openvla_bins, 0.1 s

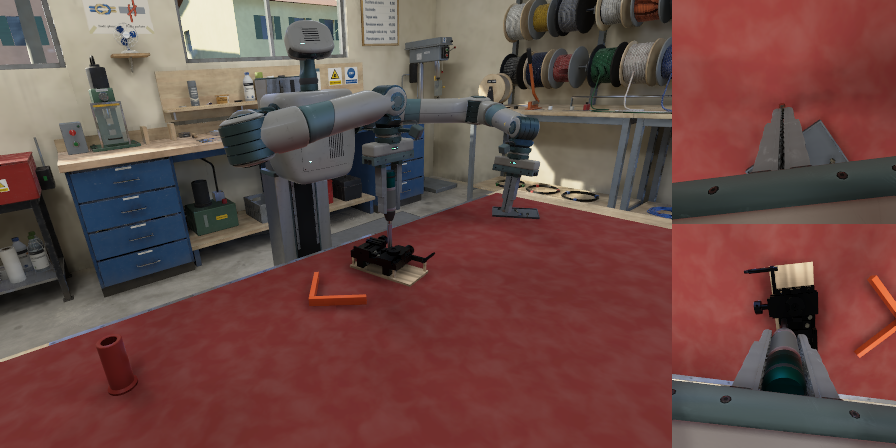R 137 -45 992, 6 93 35, -82 25 -51, 34. L 565 -51 1279, -9 96 28, -67 -27 70, 3. Base. Camera 481, -7 -94 -35

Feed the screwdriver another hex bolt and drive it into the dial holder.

128 128 128 128 128 128 0 116 130 116 123 129 138 1 128 128 128
